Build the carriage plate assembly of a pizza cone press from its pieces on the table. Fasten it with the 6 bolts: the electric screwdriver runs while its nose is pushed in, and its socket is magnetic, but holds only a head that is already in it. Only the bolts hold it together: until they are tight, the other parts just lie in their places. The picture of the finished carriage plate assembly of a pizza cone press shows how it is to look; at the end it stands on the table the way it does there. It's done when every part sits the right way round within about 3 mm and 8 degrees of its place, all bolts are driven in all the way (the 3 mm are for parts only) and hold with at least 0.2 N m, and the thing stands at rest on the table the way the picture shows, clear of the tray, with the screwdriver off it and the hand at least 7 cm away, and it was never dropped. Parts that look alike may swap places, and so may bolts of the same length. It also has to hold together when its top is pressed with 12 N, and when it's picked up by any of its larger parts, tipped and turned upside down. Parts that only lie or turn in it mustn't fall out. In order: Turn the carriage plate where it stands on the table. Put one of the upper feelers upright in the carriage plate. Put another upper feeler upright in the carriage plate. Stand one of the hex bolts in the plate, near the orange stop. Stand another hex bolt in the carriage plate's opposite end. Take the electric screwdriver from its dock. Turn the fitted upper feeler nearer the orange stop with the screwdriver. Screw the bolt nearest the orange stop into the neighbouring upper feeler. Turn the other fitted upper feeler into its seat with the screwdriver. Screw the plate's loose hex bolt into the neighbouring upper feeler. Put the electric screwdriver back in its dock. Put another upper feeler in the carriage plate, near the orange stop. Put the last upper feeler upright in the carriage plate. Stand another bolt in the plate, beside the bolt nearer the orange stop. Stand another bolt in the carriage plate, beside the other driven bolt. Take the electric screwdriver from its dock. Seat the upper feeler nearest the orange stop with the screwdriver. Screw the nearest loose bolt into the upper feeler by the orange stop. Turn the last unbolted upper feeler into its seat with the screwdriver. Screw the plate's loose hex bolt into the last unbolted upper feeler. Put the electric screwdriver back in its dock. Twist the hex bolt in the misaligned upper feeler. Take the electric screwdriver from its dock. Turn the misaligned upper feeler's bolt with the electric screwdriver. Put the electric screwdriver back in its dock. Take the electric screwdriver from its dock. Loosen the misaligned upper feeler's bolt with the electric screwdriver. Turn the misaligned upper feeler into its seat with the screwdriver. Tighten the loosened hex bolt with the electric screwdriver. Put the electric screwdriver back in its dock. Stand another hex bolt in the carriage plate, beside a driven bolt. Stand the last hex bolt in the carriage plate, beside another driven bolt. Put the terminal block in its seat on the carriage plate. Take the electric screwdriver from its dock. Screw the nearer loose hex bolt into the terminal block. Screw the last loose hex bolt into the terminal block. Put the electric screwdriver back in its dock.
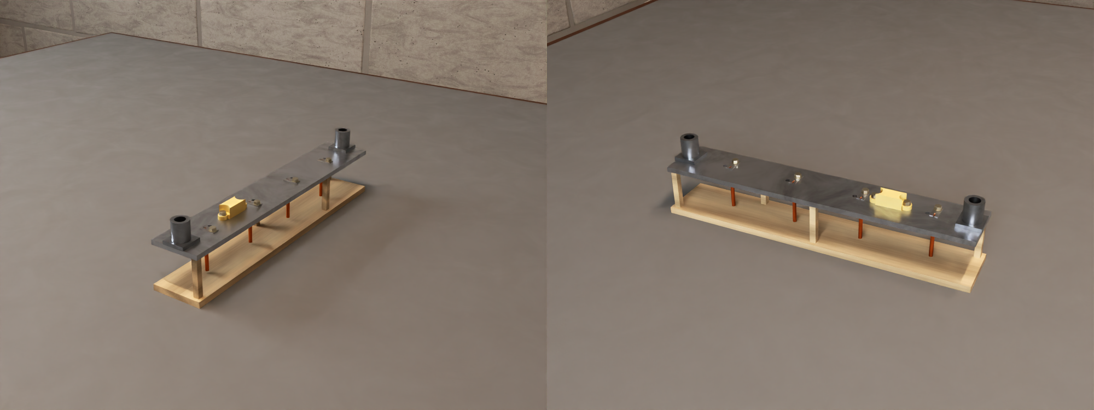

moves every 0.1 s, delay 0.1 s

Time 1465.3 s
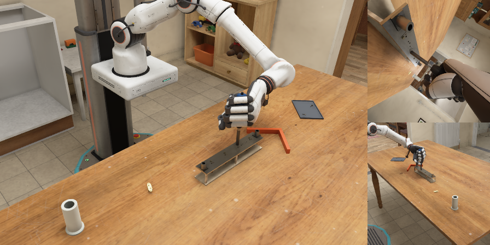C534 R525640467402517494508516402000t549592645i529560590m508556591r486551585l469549580e506567553

hold
hold
Ri499500496r499511496
R500499501500500500500
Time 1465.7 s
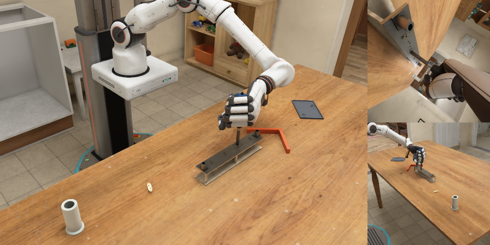C534 R524640467402517494509516402000t549592645i529559590m508556591r486551585l469549580e506567553

hold
R500499501500500500500
Rr498511497
hold
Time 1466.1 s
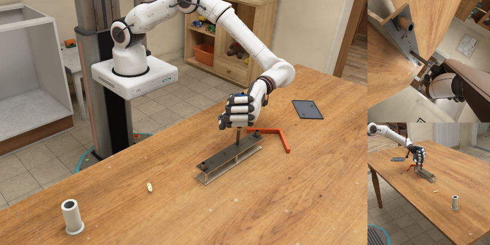C534 R525640467402516494509516402000t549592645i529559590m508556591r487551584l469549580e506568553

hold
hold
Ri500500495
hold
